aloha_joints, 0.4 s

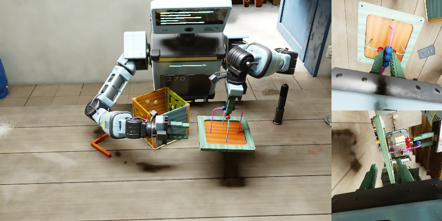R joints 79 35 -46 97 -54 48 -153, 541 -30 205, 4 100 -6, 0 6 100, 46. L joints 138 27 -80 81 106 -104 -35, 550 130 316, 0 -11 -99, -100 5 0, 17. Torso joints 350. Base. Camera 1606 -111 1049, -82 0 -57, 2 100 -2
[2.403, 0.474, -1.397, 1.410, 1.850, -1.822, -0.612, 0.15, 1.370, 0.610, -0.809, 1.690, -0.940, 0.841, -2.679, 0.42, 0.350, 0.000, 0.000, 0.000]

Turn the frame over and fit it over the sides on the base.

[2.404, 0.474, -1.396, 1.410, 1.851, -1.822, -0.612, 0.00, 1.409, 0.517, -0.878, 1.652, -0.991, 0.778, -2.662, 0.42, 0.350, 0.000, 0.000, 0.000]
